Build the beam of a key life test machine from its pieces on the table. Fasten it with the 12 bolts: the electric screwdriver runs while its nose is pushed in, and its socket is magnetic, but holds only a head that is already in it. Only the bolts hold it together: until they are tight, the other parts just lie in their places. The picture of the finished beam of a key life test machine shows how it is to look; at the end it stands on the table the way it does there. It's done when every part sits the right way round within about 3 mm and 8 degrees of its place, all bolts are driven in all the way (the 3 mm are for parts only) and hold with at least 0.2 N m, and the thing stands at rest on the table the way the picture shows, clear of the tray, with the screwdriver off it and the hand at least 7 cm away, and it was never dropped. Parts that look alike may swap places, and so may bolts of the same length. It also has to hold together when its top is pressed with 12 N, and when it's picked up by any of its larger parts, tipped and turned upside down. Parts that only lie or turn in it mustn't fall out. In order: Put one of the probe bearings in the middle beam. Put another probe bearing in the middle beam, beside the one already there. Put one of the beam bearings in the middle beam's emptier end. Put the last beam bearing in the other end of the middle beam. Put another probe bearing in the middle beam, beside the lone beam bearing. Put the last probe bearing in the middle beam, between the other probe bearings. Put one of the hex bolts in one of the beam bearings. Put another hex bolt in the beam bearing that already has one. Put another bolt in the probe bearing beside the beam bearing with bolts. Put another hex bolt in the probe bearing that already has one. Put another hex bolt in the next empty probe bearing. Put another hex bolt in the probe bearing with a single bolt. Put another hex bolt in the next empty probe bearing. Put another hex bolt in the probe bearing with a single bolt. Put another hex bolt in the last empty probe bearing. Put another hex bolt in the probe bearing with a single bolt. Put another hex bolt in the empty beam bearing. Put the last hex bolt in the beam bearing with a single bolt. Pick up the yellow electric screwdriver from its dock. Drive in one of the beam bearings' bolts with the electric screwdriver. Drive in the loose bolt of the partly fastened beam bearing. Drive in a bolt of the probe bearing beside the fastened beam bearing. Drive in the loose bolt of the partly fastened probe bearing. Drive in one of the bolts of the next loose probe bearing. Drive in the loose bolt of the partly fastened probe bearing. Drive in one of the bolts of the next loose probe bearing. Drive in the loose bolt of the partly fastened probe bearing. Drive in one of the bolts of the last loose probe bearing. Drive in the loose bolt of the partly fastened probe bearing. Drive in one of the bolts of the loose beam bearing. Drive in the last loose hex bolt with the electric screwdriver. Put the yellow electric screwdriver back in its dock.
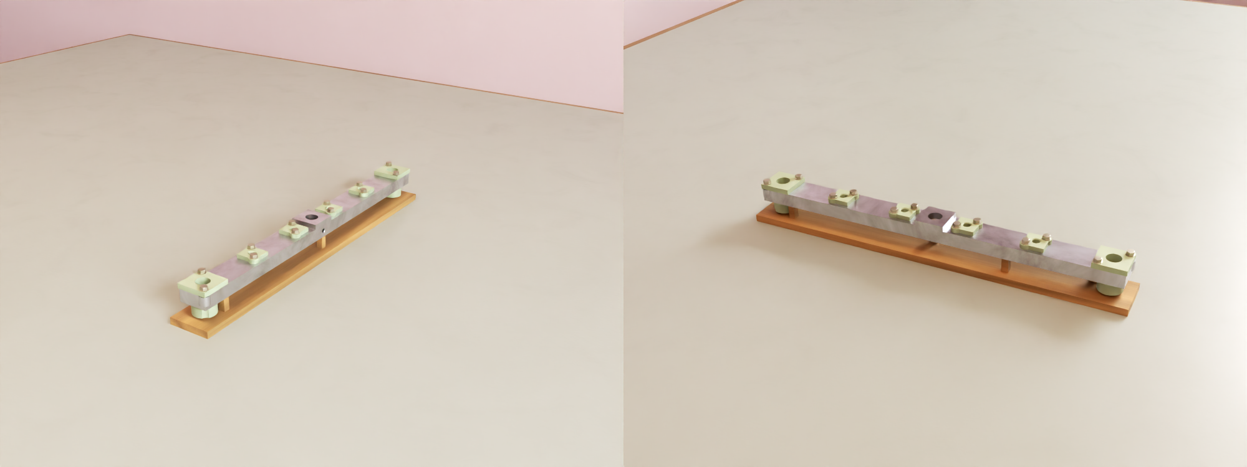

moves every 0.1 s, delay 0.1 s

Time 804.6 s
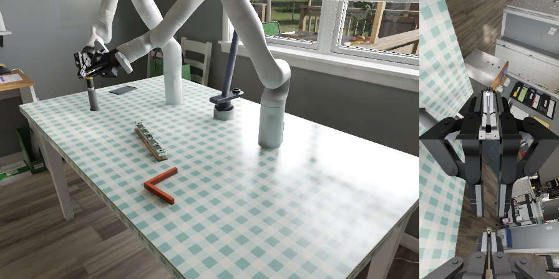C526 R369584569498539408461415465002e402481647 L379580565410543499460415465015e506488564

L493504499501500501500
L492505499501500501500
L492504499501500501500
L493504500
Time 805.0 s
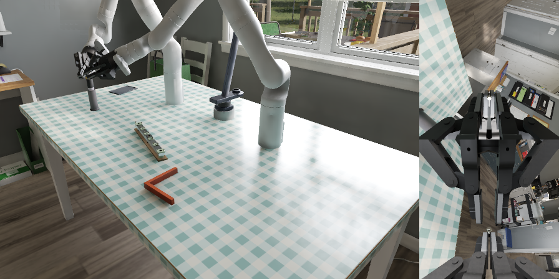C526 R369584569498539408461415465002e402481647 L377582565409542499461415464015e502490563

L495503500
hold
L499499500
hold
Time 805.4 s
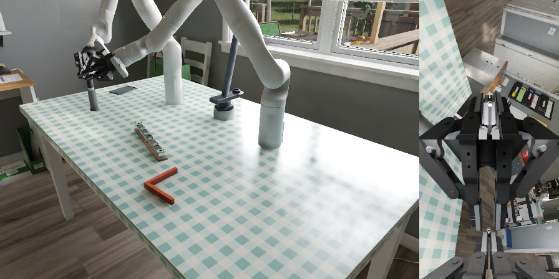C526 R369584569498539408461415465002e402481647 L375583564409542500461415464015e501491562

hold
L500500500501500500485
hold
L500500499500500500500
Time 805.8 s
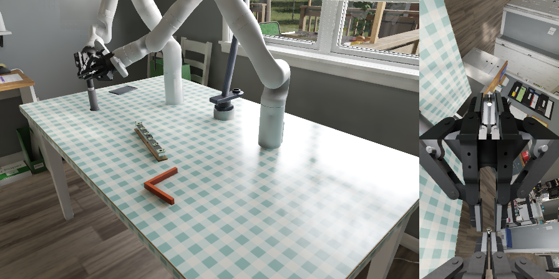C526 R369584569498539408461415465002e402481647 L375583565409542500461415463015e501491562

hold
hold
hold
hold
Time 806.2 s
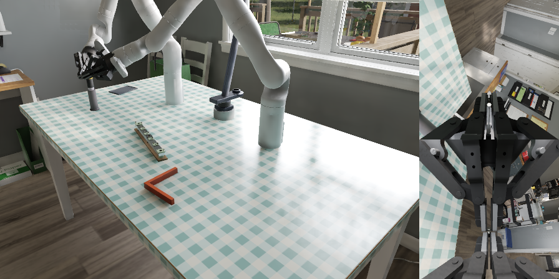C526 R369584569498539408461415465002e402481647 L375583565409542500461415463005e501491562

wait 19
R500500500500500500514
R500500500500500500503
R499500500
R498500501 L502500500
R495500503500499501540 L506499500499500499500
R491501506501498505540 L514496499497501498500
R486502509503498509540 L523494496494503496500
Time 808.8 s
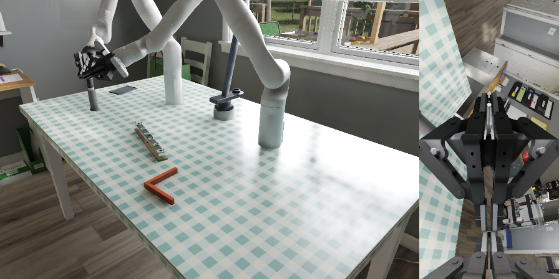C526 R368584569500539408463414464009e402482647 L376583565409542499461415464005e503490563

R491501509504494512538 L530492491490505494500
R489500510506492516500 L536494488488506491500
R488501512507490519500 L541497483485507489500
R490500511507489521500 L542500478483508488500
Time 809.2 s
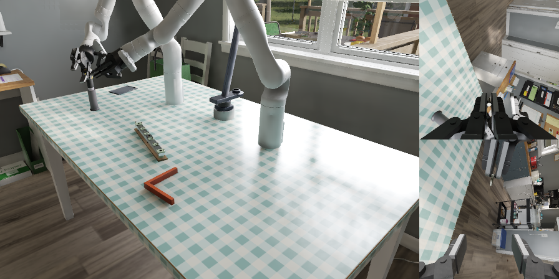C526 R363584574499545411484412456059e404481648 L390580561414551499450416480005e516482560

R491499512507488522500 L541505474483510487500
R492497512508487522500 L539508472483511487500
R493497513508487521500 L539511468484511487500
R495497513507486521500 L540512467484511487500
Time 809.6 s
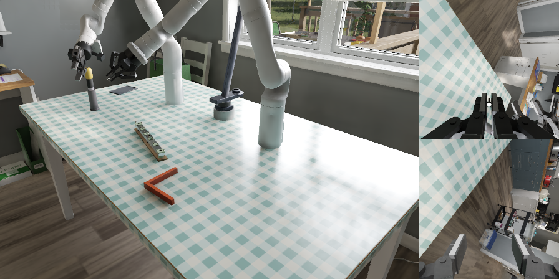C526 R359583579499554416521418447059e408478649 L407583550424565497435425510005e527476552

R495497513507486521500 L539515466485512486500
R495497513508485520500 L537517467486513486500
R495495512508485519500 L536520466486514486500
R495496513508484519500 L535520468487515486500
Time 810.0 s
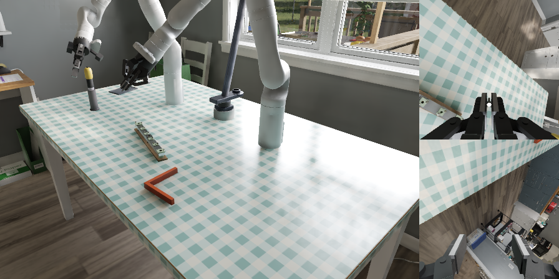C526 R357582584499561421552433447059e412477650 L422588537436576494427441534005e531473544

R496496513507485518500 L533522469489514487500e502498473
R496497512506485516500 L531522471490513488500
R497497512506485515500 L528524473491514488500
R497496512507484516500 L525527473491515487500
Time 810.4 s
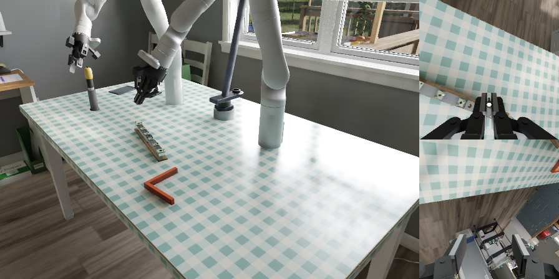C526 R355580590499569428580457458059e416475651 L438598523451587492428465560005e532472532

R498496512507483516500 L524532473492515486500
R497496513507482516500 L523534474492516486500
R497496515507481516500 L521537477493515487500
R497495515508481516500 L517538482494514488500
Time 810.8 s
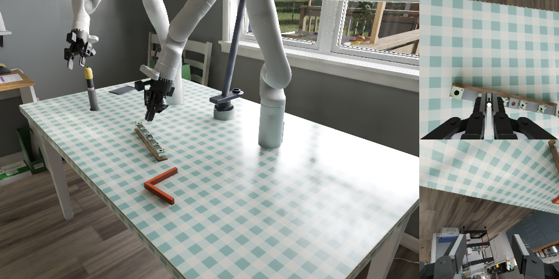C526 R354579595499576435596482478059e419474652 L448612512467594490440487579005e522476524

R498495514508481515500 L513535488495512490500
R497495513507480515500 L508529492496509493500
R498496514507479514500 L504520496497505496500
R498496515507479514500 L502512499499503498500
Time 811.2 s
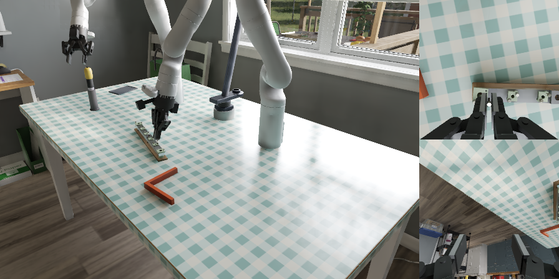C526 R353577601499582443600506507059e422473653 L453626507478597489452499588005e511481521

R498496515508479513500 L500505499
R497496515508479512500
R498495514507478512500
R499496514507478511500
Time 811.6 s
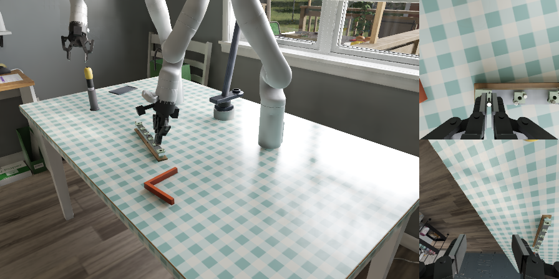C526 R352575607500588452589522539059e424472654 L453628506478597489454500589005e510482521

R499496514507478511500
R498496514507477510500
R498496515507477510500
R498497515508477509500
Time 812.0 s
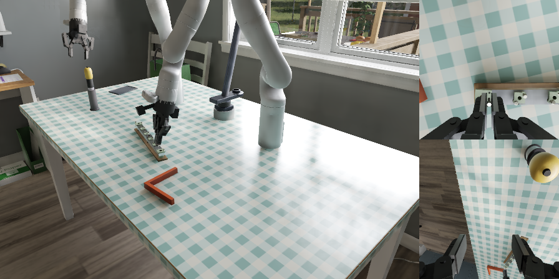C526 R351573613500592461567529568059e425472654 L453628506478597489454500589005e510482521

R499497514508477508500
R499496514507476508500
R499497514507476507500
R498497514507476507500
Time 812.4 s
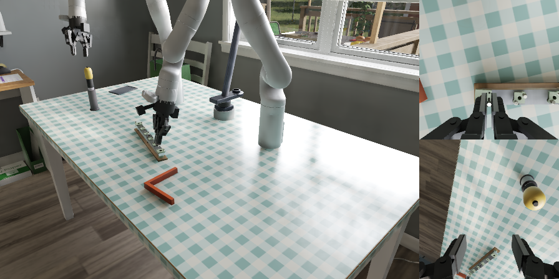C526 R351571620500596471535527589059e425472654 L453628506478597489454500589005e510482521

R500498514507476506500
R500498516507476505500
R500499516507476505500
R500502516508475504500
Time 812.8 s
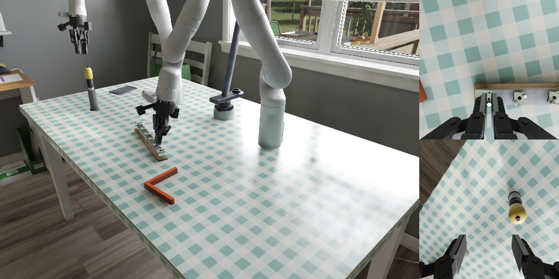C526 R351570626500598481499519598059e426472655 L453628506478597489454500589005e510482521

R500505514508475503500
R499506513507476502500
R499509511507477502500e495501503
R500511509506478502500
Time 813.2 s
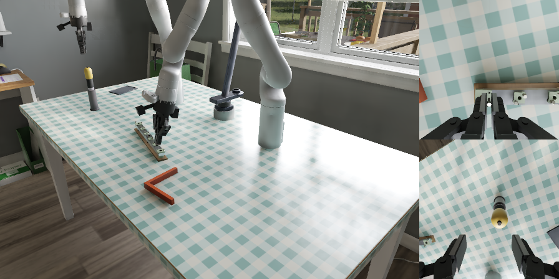C526 R351572632501600491463508593059e424472655 L453628506478597489454500589005e510482521

R500512506505481501500
R500511505505485501500
R499509502503490501500
R500507501502495500500
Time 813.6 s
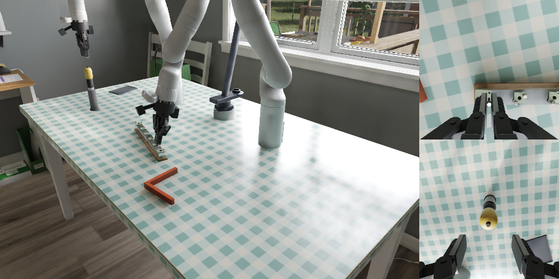C526 R351577634500600499440501580059e422473655 L453628506478597489454500589005e510482521

R500504501501498500500
hold
hold
hold
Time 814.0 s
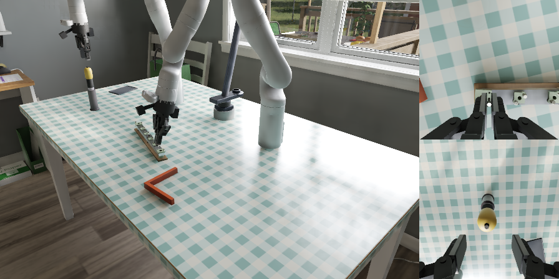C526 R351579635500600500438500578059e422473655 L453628506478597489454500589005e510482521

hold
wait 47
R500501500 L500501500499500500500
R500506499 L499502500
R501511499 L497504500499500501500
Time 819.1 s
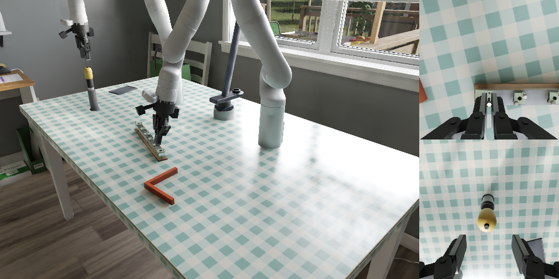C526 R350579635500600500438500578059e422473655 L453628506478597488454501589005e509482521

R501517498 L496505499499500502500
R501520498 L497506500499500502500
R501522499 L499505500
R501521500 L500504500
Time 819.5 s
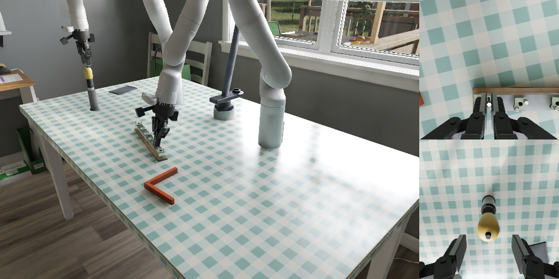C526 R351587634501600500438500578059e419474654 L452631506476596487454501589005e507483523

R500521500
R501521500 L501502500500500499500
R501518501 L502502501501500498500
R500514500 L501501501502500497500
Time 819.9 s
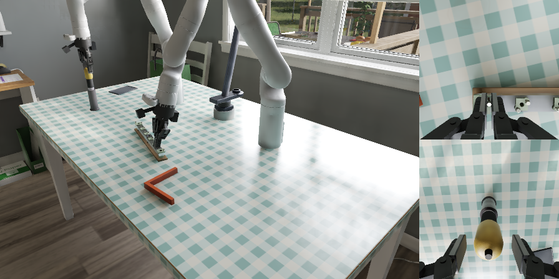C526 R351596634500600500438500578059e415475654 L452632506477596487454501589005e506484523

R500510500 L500501500503500494500
R500506499 L499502499504500492500
R500502500 L498501498506500489500
L497500498507500488500
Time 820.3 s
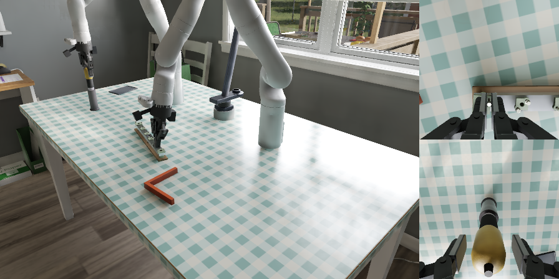C526 R351599634500600500438500578059e414476653 L452632506488599492454501589005e504486515

R500500500 L497501498505500490500e490512478
L497501499504500494500
L499501499502500497500
hold
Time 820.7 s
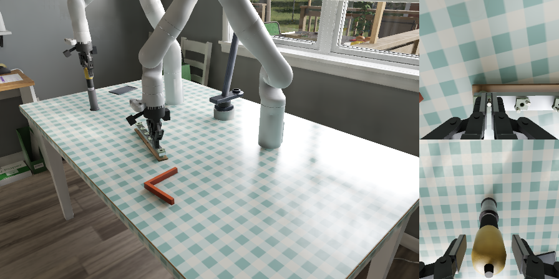C526 R351599634500600500438500578059e414476653 L451632505498600498454501589005e501490509

hold
hold
hold
R500500500500500500460
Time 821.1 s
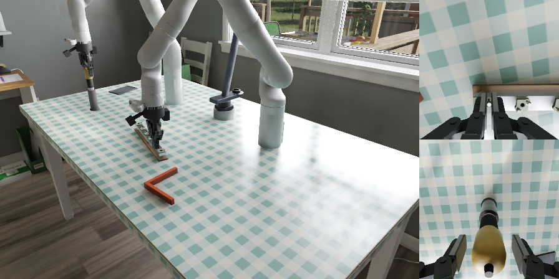C526 R351599634500600500438500578059e414476653 L451632505498600498454501589005e501490509

R500500500500500500460
R500500500500500500460 L499501500
R500500500500500500460 L500502500
R500501500500500500490 L500503500
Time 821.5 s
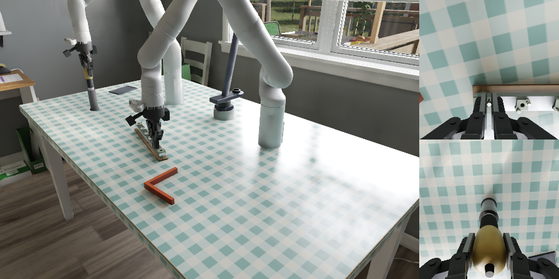C526 R351599634500600500438500578036e414476653 L451632505498600498454501589005e501490509

R500501500500500500490 L500502500
R500500500500500500490
hold
hold
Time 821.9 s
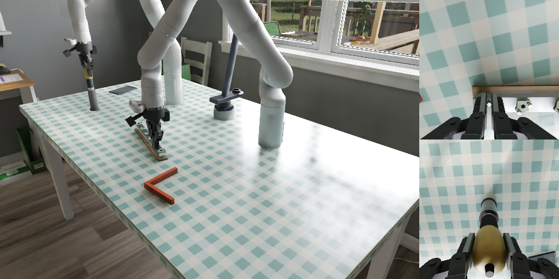C526 R351599634500600500438500578036e414476653 L451633505498600498454501589005e501490509

hold
hold
hold
hold
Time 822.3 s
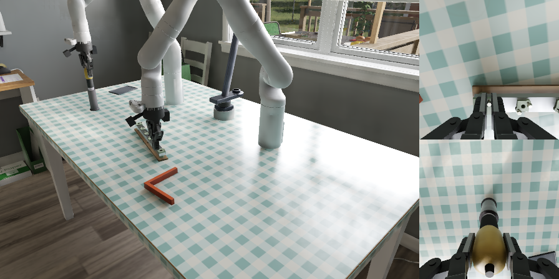C526 R351599634500600500438500578036e414476653 L451633505498600498454501589005e501490509

hold
hold
hold
hold
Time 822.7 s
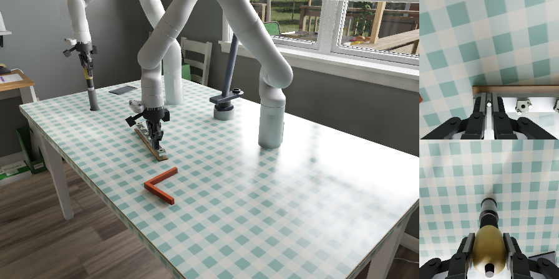C526 R351599634500600500438500578036e414476653 L451633505498600498454501589005e501490509

hold
hold
hold
hold
